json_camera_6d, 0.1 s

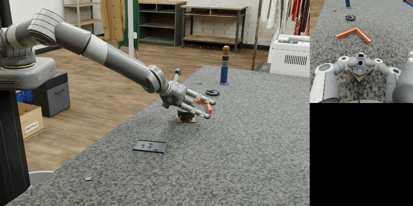R 137 2 1394, 53 32 78, 76 23 -61, 14, tips 0 -20 158, 30 125 157, 0 17 160, -30 125 157. Base. Camera 1339, 0 -93 -36
{"arm": {"position": [0.137, 0.002, 1.394], "rotation": [0.379, -0.918, 0.120, 0.755, 0.232, -0.613], "gripper": 0.014, "thumb": [0.000, -0.020, 0.158], "index": [0.030, 0.125, 0.157], "middle": [0.000, 0.017, 0.160], "ring": [-0.030, 0.125, 0.157]}, "base": [0.000, 0.000, 0.000]}

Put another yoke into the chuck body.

{"arm": {"position": [0.138, 0.001, 1.398], "rotation": [0.379, -0.918, 0.120, 0.755, 0.232, -0.613], "gripper": 0.014, "thumb": [0.000, -0.020, 0.158], "index": [0.030, 0.125, 0.157], "middle": [0.000, 0.017, 0.160], "ring": [-0.030, 0.125, 0.157]}, "base": [0.000, 0.000, 0.000]}
